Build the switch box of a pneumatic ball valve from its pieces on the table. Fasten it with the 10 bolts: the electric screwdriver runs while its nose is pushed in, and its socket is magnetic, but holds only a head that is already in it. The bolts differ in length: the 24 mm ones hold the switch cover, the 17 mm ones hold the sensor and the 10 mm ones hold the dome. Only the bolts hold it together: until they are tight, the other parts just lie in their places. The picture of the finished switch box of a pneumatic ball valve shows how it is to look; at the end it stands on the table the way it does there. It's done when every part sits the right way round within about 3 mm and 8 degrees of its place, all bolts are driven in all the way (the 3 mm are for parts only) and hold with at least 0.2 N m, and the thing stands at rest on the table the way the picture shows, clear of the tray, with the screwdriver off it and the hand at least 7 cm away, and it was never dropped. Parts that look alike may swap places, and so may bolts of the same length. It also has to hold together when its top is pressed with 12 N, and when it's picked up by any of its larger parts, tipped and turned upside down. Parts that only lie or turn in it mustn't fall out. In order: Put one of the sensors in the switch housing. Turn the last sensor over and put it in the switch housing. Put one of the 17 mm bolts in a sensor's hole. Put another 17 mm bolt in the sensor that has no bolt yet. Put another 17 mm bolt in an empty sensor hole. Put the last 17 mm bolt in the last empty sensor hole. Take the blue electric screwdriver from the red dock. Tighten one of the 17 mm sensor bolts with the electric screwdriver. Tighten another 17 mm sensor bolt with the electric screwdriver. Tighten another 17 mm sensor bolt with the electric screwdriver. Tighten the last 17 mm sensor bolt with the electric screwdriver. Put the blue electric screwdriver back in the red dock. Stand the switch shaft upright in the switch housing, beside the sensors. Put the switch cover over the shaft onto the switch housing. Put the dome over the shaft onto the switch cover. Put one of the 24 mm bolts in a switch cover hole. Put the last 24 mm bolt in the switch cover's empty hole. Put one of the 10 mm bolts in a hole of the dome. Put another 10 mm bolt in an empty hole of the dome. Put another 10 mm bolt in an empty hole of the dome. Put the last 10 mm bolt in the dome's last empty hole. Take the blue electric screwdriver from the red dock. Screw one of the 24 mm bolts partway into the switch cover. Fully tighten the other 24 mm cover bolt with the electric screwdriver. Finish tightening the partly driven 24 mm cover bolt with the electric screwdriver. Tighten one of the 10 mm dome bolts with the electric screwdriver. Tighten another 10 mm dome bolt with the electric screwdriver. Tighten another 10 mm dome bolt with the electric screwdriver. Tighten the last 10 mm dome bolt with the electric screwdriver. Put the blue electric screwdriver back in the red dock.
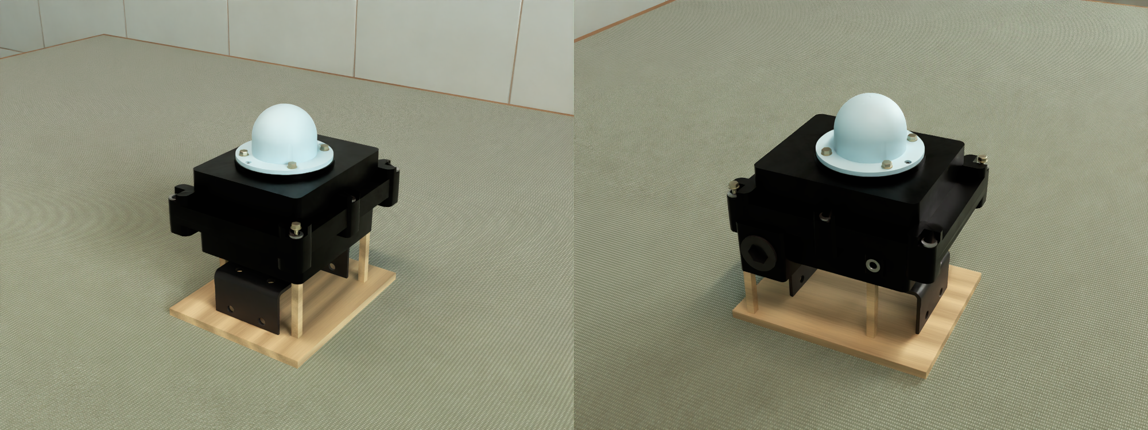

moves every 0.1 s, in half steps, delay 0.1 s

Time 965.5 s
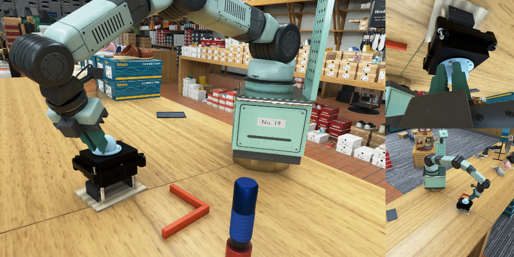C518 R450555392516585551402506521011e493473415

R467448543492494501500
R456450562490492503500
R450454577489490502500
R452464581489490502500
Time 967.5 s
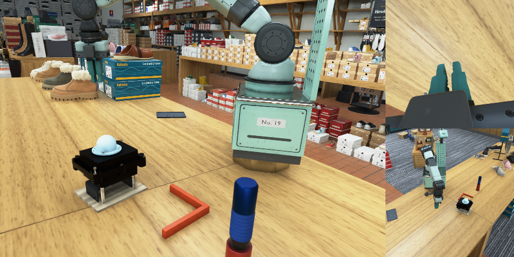C518 R421535485504600509400504498011e492442484

R513516603487502501500
R520518600487502501500
R524520598487504501500
R529522597487506501500
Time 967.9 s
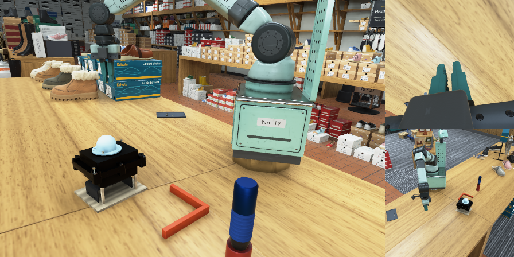C518 R424539506503600499400503499011e495445499

R533524595487506501500
R536526594487506501500
R538528588487506501500
R543532592489508502500
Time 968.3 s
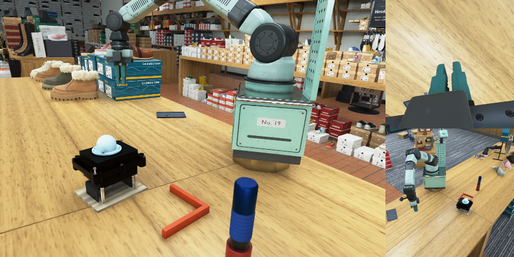C518 R431544526503599489400503503011e500449513

R543534587488510504504
R545536586486510502500
R546536584487510501500
R550540582489510502497
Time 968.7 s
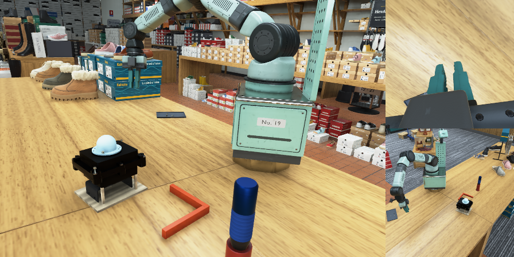C518 R440551545500598479401502510015e506456526

R553542577488510504500
R557546575488512504500
R558548571490514503500
R560548567490514503500
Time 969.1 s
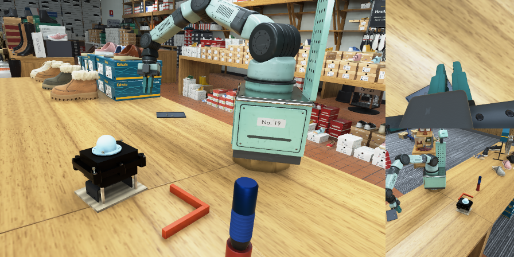C518 R452561561496596471402501518012e514466538

R561550566490514503500
R561556563489514505500
R557558555490514503500
R550556548490512503500
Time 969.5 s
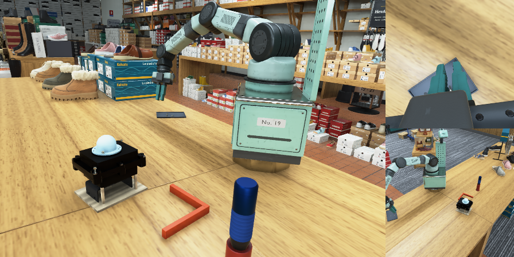C518 R463570573491593465404501527012e522476547

R539548538493510503500
R529536525496506502500
R517520514499504502500
R507508507500502500500
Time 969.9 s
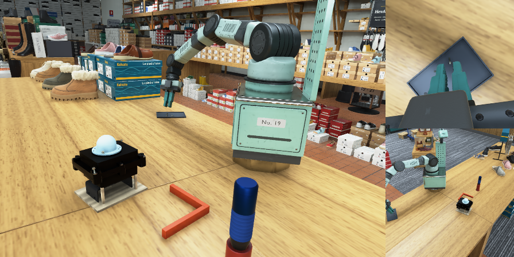C518 R472581582486591461406500534012e527487551

hold
hold
hold
hold
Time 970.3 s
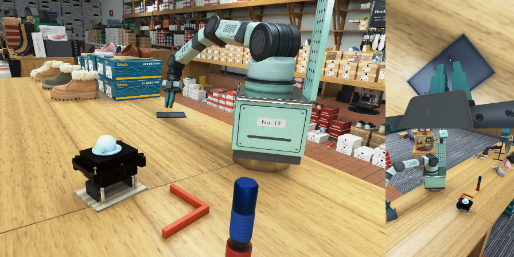C518 R472581583486591461406501535012e528489552

hold
hold
hold
hold
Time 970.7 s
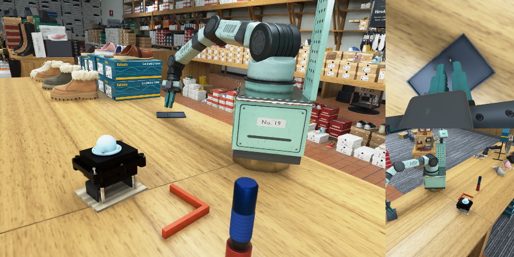C518 R472581583486591461406501535012e528489552

hold
hold
hold
hold
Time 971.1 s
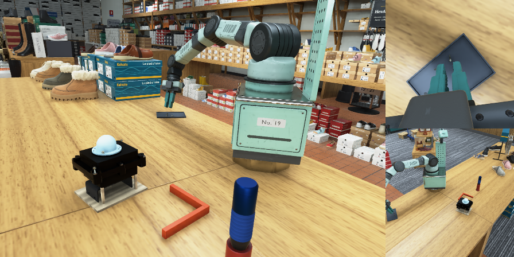C518 R472581583486591461406501534012e528488552

hold
hold
hold
hold
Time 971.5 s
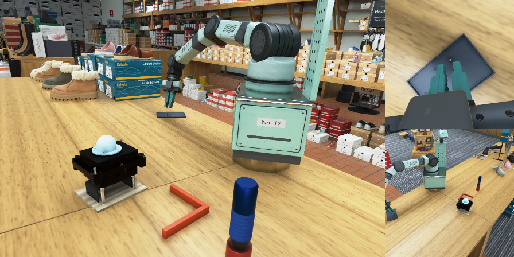C518 R472581583486591461406501534012e528488552

hold
hold
hold
hold
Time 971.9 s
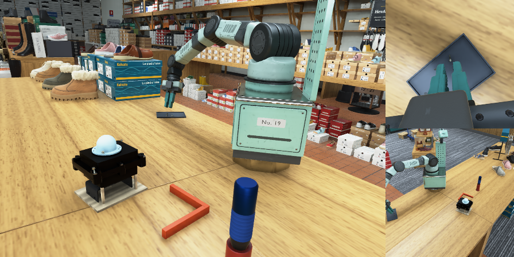C518 R472581583486591461406501534012e528489552

hold
hold
hold
hold
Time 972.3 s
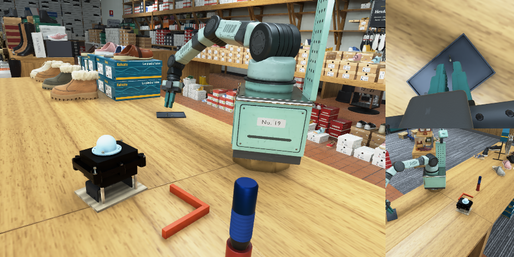C518 R472581583486591461406501534012e528489552

hold
hold
hold
hold
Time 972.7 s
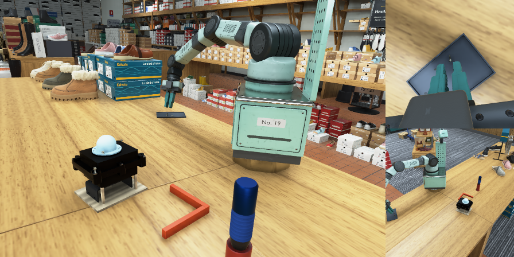C518 R472581583486591461406501534012e528489552

hold
hold
hold
hold
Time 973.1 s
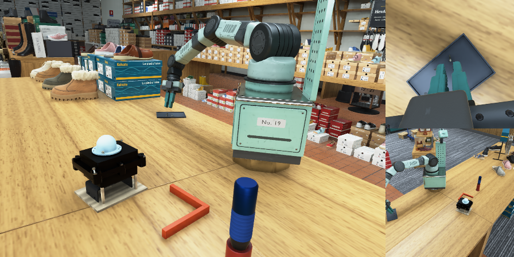C518 R472581583486591461406501534012e528489552

hold
hold
hold
hold
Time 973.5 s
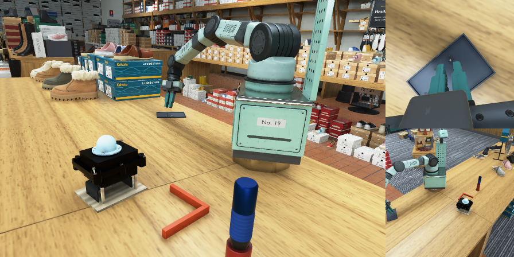C518 R472581583486591461406501534012e528489552

hold
hold
hold
hold
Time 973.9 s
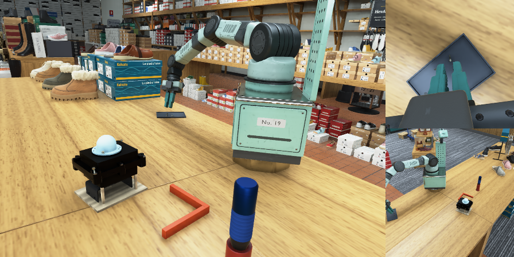C518 R472581583486591461406501534012e528489552

hold
hold
hold
hold
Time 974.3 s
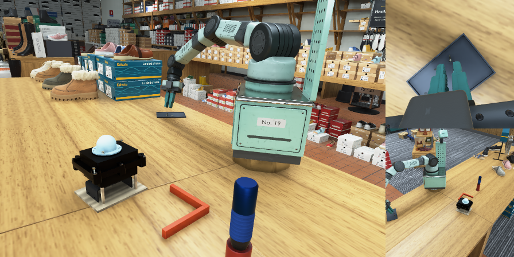C518 R472581583486591461406501534012e528489552

hold
hold
hold
hold
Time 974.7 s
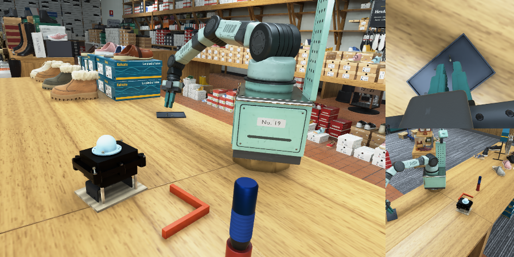C518 R472581583486591461406501534012e528489552

hold
hold
hold
hold
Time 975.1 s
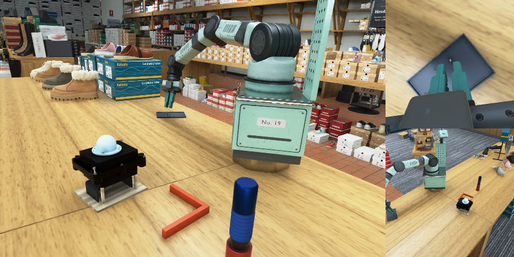C518 R472581583486591461406501534012e528489552

hold
hold
hold
R500502497
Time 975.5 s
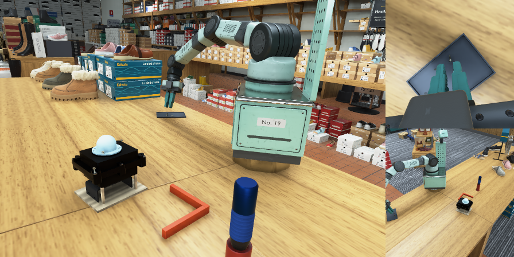C518 R472581583486591461406501534012e528489552

R500506497
R497508493
R497512490
R495516487
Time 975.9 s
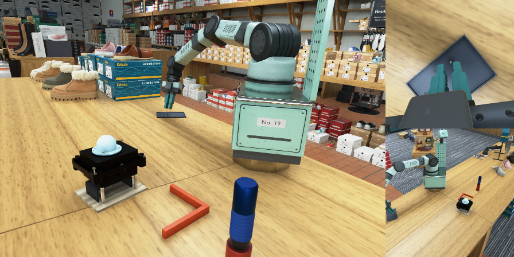C518 R472583581486591461406501534012e528489552

R493520485499500502500
R493520483
R493520485
R494518488
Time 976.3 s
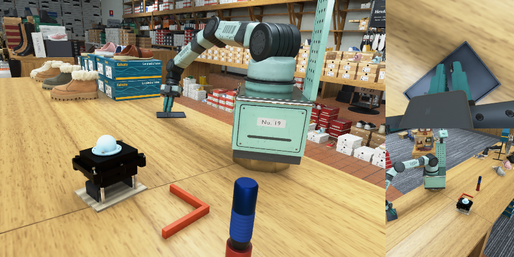C518 R471587578485591460406500534012e527490552

R497516490
R499514494
R500510500
R500506500
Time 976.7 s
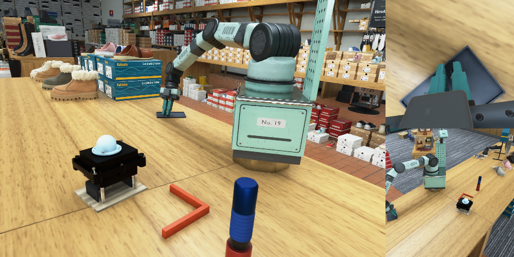C518 R470590577486591460406500534012e527491551

hold
R500502500
R500502500
R500502500500500500497
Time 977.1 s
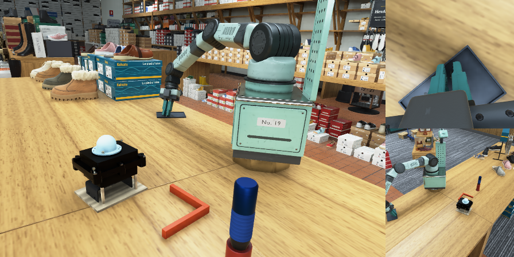C518 R470590577485591460406500534012e526492551

hold
hold
R500502500500500500497
hold
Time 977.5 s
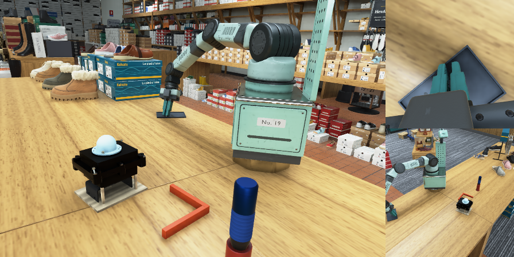C518 R470590577485591460406500534008e526492551

hold
hold
R501498498
R500494500500502500500
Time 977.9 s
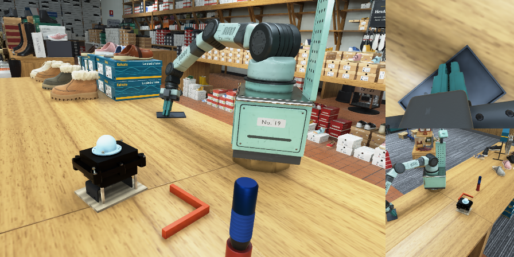C518 R470590577485591460406500534006e526492551

R499488502500506500500
R497486500500510500500
R496488502500516500500
R496492502500522500500
